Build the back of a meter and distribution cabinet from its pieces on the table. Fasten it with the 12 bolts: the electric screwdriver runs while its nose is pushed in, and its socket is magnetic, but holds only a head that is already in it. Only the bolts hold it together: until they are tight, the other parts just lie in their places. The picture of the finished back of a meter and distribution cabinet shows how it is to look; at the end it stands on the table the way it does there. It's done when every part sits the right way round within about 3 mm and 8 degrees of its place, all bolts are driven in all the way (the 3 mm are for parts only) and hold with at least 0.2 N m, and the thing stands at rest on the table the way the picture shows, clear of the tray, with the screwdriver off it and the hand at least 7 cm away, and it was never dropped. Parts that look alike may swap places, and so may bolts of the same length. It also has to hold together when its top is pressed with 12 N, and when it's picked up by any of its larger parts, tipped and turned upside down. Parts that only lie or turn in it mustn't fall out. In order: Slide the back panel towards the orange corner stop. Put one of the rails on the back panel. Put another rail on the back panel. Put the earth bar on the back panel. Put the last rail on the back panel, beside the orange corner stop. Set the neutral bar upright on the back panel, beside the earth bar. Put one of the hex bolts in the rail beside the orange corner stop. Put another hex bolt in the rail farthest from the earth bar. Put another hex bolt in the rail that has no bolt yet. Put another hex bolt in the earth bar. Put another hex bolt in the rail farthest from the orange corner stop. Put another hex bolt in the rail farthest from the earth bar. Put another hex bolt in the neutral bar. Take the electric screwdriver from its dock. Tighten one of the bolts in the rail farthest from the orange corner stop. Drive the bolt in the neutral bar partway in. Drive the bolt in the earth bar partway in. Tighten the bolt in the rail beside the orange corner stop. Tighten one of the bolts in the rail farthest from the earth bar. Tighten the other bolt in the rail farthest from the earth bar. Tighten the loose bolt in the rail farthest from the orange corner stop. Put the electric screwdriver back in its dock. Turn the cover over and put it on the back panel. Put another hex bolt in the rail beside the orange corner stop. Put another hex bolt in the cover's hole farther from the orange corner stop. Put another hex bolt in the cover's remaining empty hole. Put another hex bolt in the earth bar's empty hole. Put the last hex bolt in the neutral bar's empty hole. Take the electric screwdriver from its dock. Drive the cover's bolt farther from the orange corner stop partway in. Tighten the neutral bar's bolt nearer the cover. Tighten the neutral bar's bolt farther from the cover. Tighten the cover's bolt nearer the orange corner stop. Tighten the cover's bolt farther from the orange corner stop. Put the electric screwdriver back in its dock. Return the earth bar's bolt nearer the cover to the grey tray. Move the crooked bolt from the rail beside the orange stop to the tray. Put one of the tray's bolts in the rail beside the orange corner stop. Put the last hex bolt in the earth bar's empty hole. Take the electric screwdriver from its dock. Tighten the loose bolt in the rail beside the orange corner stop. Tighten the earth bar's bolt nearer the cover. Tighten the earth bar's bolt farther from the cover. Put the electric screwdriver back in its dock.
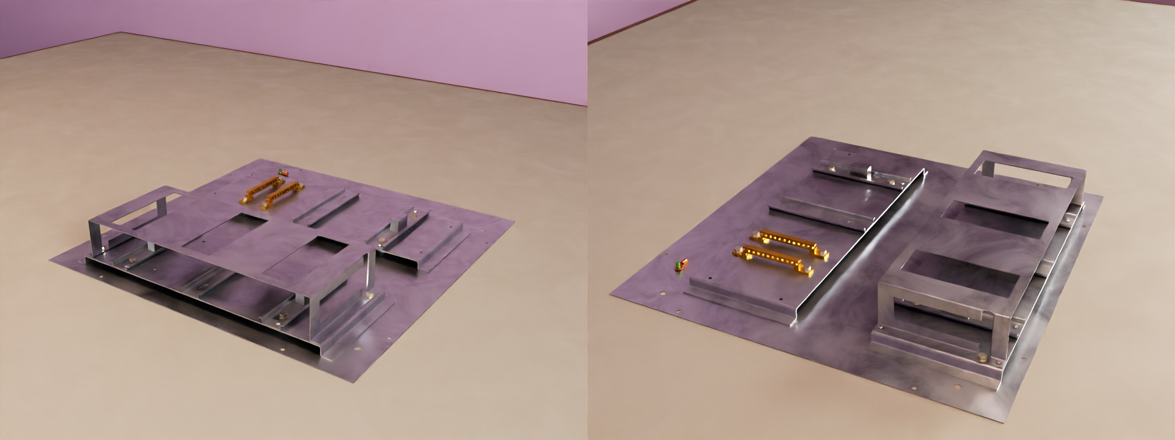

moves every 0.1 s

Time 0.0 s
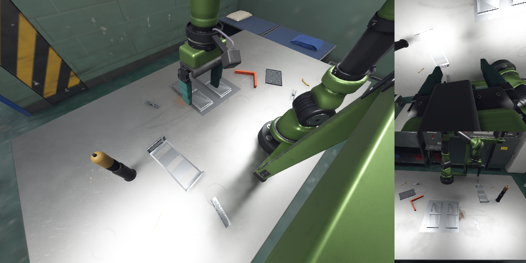C559 R503567324500600500575500566094e580502320

hold
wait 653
R500496500
R500491501
R501492509500505500500
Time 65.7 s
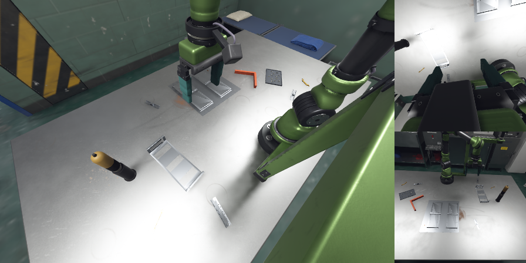C559 R503564324500600500575500566094e580502320

R503497521500511500500
R504505533500516500500
R505514542500521500460
R506519546500524500460
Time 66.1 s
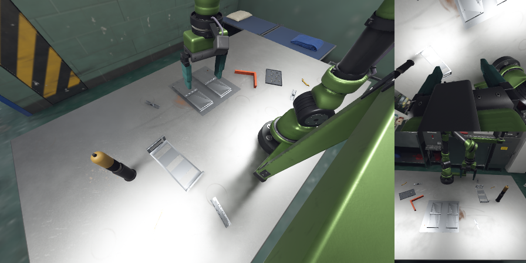C559 R505568340500600500591500542094e580502321

R507521546500524500460
R507524545500523500500
R507526544501523500500
R507527544501523500460
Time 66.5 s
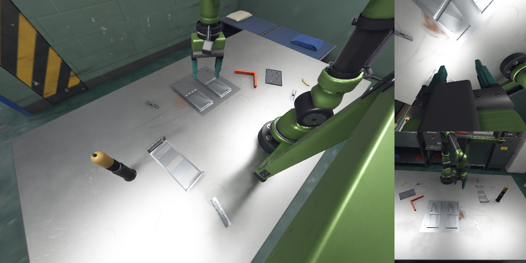C559 R508579360500600500600500507063e575502325

R506527545500522500466
R506528545500522500500
R505530544501522500500
R504532542501521500500
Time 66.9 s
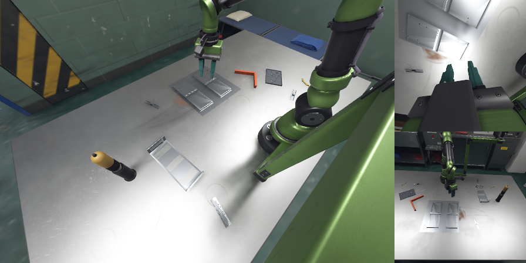C559 R510592380501600500596499473036e566506332

R503534541500521500500
R503534541501520501500
R504534540501520501500
R504535539500519500500
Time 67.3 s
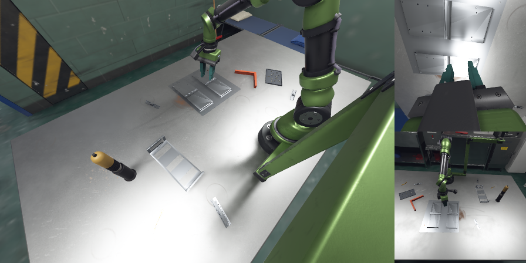C559 R512608398500600499583500444036e555513342

R505537537500519500500
R505535533501517501500
R503530528501514501500
R501523519501509500500
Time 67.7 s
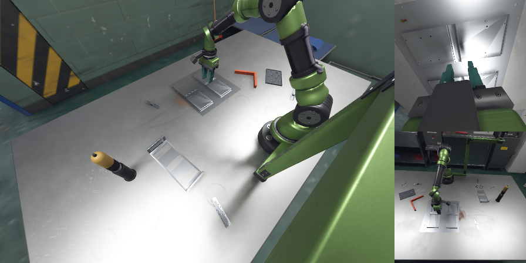C559 R514622412500600500567500426036e547523353

R500517509501504500500
R499510503
R499504500500500500500
R500500500
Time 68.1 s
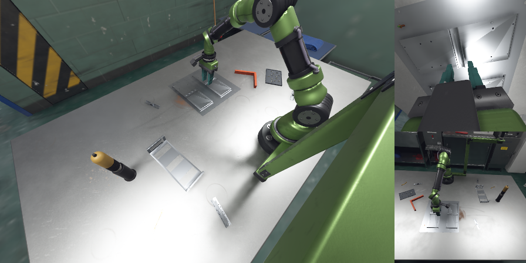C559 R514626413500600500566500425036e545526356

hold
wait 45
R500501500
R501504501
R503509502
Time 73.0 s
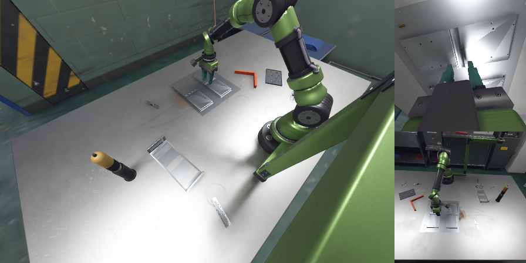C559 R514627413500600500566500425036e545527356

R503510502
R502509501
hold
R500502499
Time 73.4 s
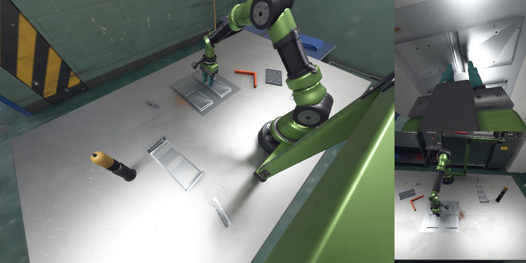C559 R515630414500600500566500425036e545528357

hold
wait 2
R500500500500500500464
hold
hold
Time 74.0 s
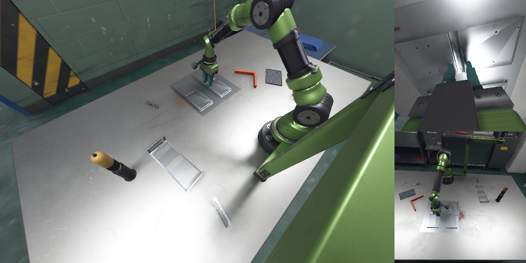C559 R515630414500600500566500425022e545528357

hold
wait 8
R500500500500499501500
R501500500500497501500
R502500500500494500500
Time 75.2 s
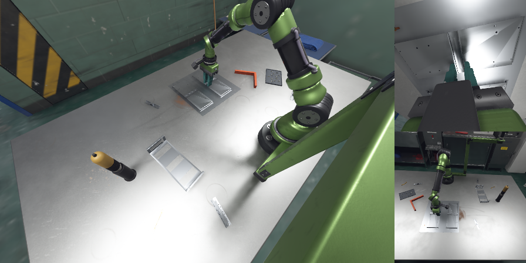C559 R515630414500600500566500425022e545528357

R504500499500489500500
R506501498500484500500
R508501498500482499500
R508501497499481499500
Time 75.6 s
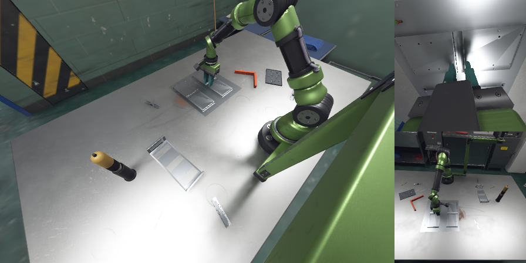C559 R516630413499600500578501437025e546527358

R509501497499481499500
R509501497500481499500
R509501498500481499500
R509501497499482499500
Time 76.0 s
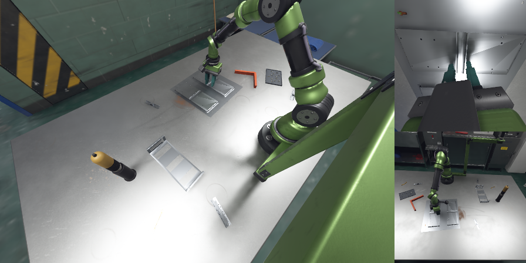C559 R519630413499600501589502454029e549525358

R508501497499484499500
R506501498500487499500
hold
hold
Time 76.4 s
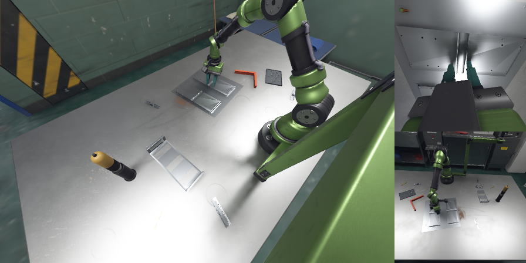C559 R520630412498600501592502461030e551524359

hold
hold
hold
R502501500499494499515
R502501500499495499506
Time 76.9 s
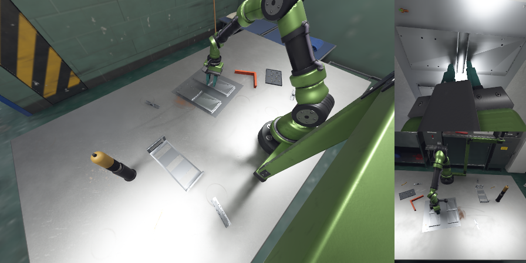C559 R520630412499600500593501462030e551524359

R502501500500495499500
hold
hold
hold
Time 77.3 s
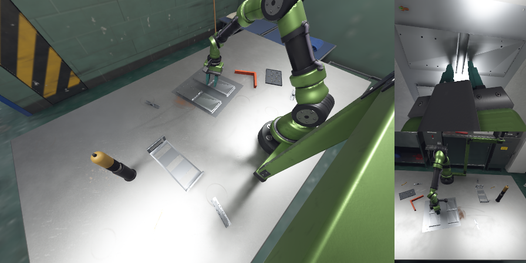C559 R520630412500600500594500466036e551524359

hold
R500501500
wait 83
R500499500
R500494499
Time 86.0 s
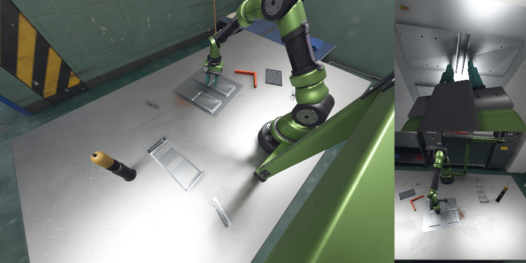C559 R520630412500600500594500466036e551524359

R497488496500501500500
R489484487500504500500
R480484476500507500500
R474487467500510500500
